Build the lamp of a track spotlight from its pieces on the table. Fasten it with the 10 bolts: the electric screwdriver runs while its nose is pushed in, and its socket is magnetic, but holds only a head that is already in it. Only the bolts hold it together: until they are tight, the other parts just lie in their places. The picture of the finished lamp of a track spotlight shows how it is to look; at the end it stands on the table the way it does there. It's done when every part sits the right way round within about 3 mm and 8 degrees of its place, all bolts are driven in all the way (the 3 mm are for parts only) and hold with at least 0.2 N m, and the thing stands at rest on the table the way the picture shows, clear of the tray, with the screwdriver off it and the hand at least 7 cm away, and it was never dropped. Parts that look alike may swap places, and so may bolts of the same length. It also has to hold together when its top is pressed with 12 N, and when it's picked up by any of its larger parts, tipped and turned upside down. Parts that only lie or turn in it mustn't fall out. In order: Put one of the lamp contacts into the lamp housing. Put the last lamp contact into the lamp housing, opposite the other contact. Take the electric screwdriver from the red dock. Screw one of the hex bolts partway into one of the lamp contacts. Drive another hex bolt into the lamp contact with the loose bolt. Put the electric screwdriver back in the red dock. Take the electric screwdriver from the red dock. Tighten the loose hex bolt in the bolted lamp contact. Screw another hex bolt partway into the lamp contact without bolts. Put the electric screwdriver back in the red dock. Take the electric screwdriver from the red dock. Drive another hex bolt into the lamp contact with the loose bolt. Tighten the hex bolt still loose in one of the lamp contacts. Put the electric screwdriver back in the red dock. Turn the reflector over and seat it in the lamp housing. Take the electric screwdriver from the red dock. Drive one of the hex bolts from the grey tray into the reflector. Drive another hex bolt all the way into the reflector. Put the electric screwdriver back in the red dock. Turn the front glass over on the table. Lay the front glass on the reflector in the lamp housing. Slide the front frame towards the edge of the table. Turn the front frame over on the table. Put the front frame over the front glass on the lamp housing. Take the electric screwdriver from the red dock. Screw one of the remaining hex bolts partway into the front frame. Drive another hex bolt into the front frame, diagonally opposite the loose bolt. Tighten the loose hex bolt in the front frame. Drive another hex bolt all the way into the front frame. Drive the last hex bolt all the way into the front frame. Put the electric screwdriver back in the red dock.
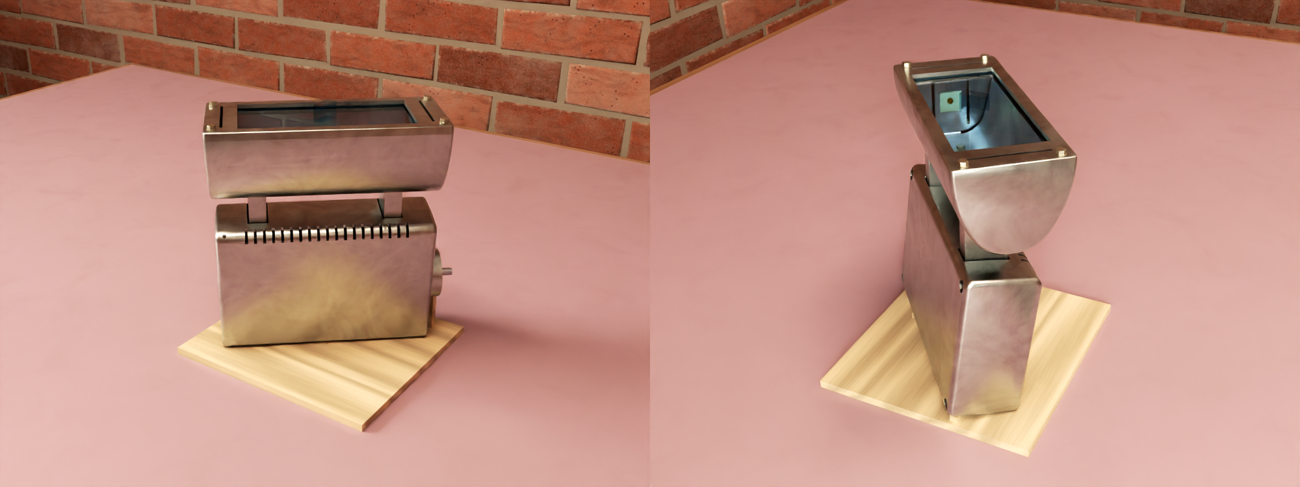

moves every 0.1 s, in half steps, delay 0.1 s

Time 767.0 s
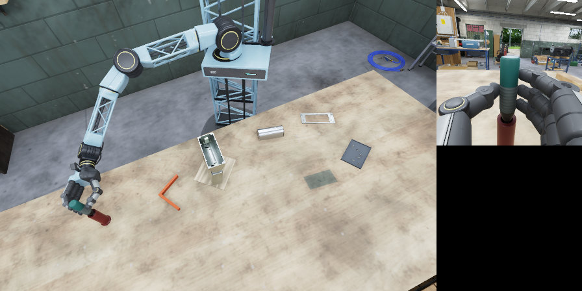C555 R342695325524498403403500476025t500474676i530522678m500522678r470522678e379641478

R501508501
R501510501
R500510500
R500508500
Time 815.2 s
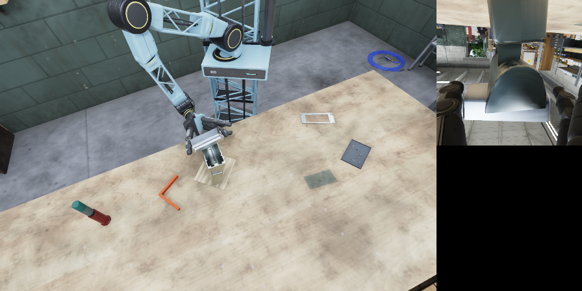C555 R468690392547500412588500547153t500407676i530623659m500590678r470625657e416576451

Rr500501499
hold
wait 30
R499494501504500502500
R497488503510500505500
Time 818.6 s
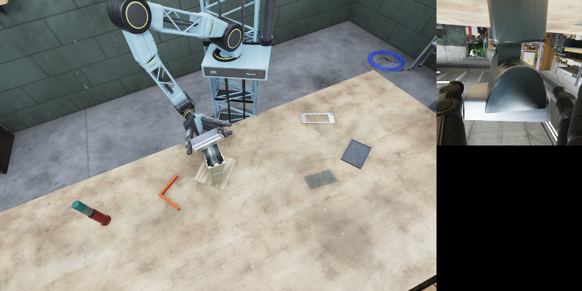C555 R468690392547501412588500547153t500407676i530622659m500590678r470623658e416575452

R498480504517500509500e533430535
R497474506525500512500e540408558
R495470510528500515500e547396574
R497468508528500515500e552398580
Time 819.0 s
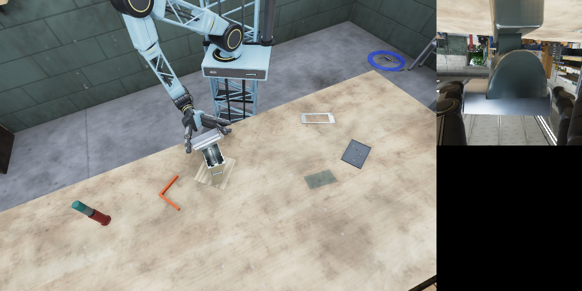C555 R467686393546516413588500547153t500407676i530622659m500590678r470623658e424557462

R498468504531500515500e561404583
R499468501531500515500e569408583
R500468500532498517500e575416583
R503466497533498518500e581422581
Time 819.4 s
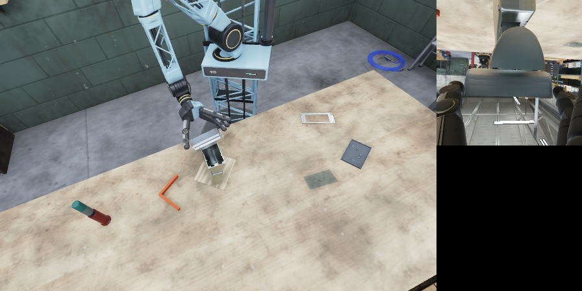C555 R467680394543539419588500547153t500407676i530622659m500590678r470623658e438538480

R503464497533500518500
R501466499533500518500
R500470497531500515500
R500476497522500512500
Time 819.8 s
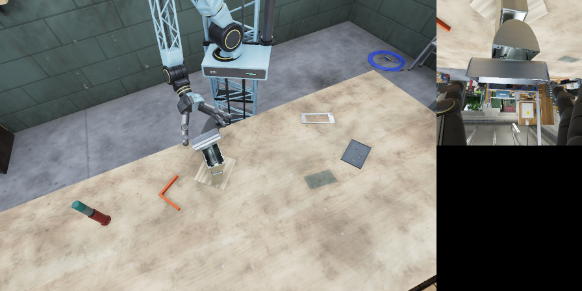C555 R467673394537563431588500547153t500407676i530622659m500590678r470623658e458525492

R500484497514500509500
R500492497507500504500
hold
hold
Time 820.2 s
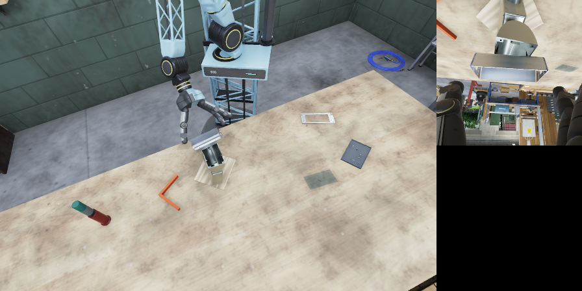C555 R467671393533571437588500547153t500407676i530622659m500590678r470623658e463523494

hold
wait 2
Ri500500499r500499501
Ri500493506r500491507
Ri500481513r500478515
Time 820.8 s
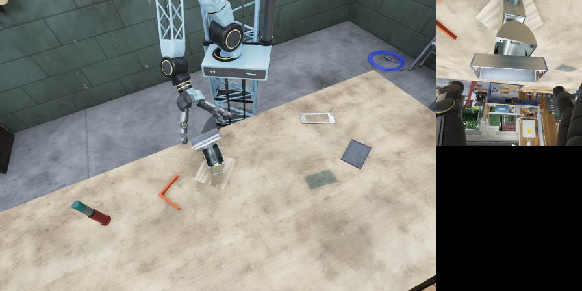C555 R467671393533571437588500547153t500407676i530620661m500590678r470623659e463523494

Ri500474515r500471517
Ri500478512r500476513
Ri500486506
hold
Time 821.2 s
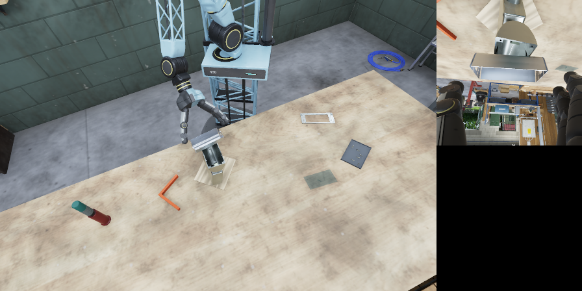C555 R467671393533571437588500547153t500407676i530595677m500590678r470594677e463523494

hold
hold
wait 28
R500498500501498501500t500502501i500499501m500499500r500499500
R500496500503496506500t500505502i500497501m500498501r500497501
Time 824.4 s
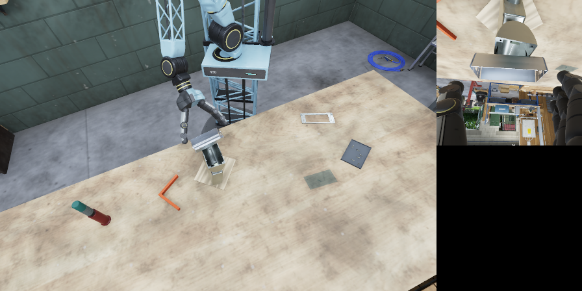C555 R467671393533571438588500547153t500407676i530591678m500590678r470591678e463523494

R499492499504492510500t500512504i500493502m500494502r500494502
R500488497505488514500t500520506i500489503m500490503r500490503
R499484496508482520500t500518505i500491503m500491503r500491503
R500480494510476526500t500520505i500490503m500490503r500489503
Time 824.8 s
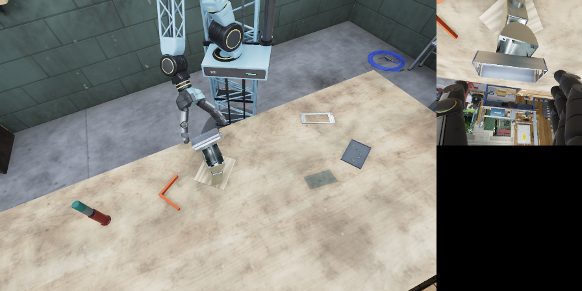C555 R467669393531575442584506554139t500420680i530582680m500583681r470583681e468521496

R500480494512472527500t500510502i500495501m500495501r500495501
R500482494512472527500t500511501i500494501m500494501r500494501
R499482493512472527500t500506500i500497500m500497500r500497500
R502482493513468529500t500505499i500497500m500497500r500497500
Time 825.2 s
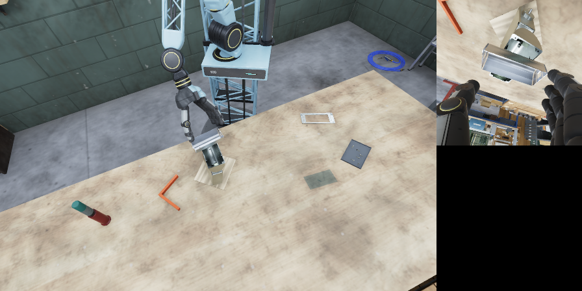C555 R467665392526585455569517571117t500435684i530575682m500575683r470575682e476520496

R502484493515464527500t500505498i500496499m500496499r500496499
R500488492515462527500t500505498i500495499m500495499r500496499
R499492493516462526500t500505498i500495499m500495499r500495499
R499494493515460525500t500506497i500494499m500494499r500494499
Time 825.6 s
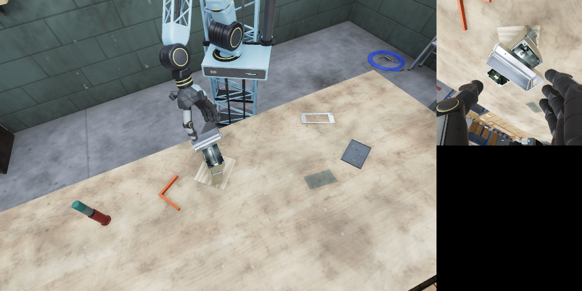C555 R466662391517594469543521588105t500442682i530569682m500569682r470570682e479520494

R502496493515460522500t500506497i500494499m500494499r500493499
R502500493515458519500t500507497i500493499m500493499r500493499
R502504493515456519500t500507497i500493498m500493498r500493498e488510470
R500508492515454516500t500508497i500492498m500492498r500492498
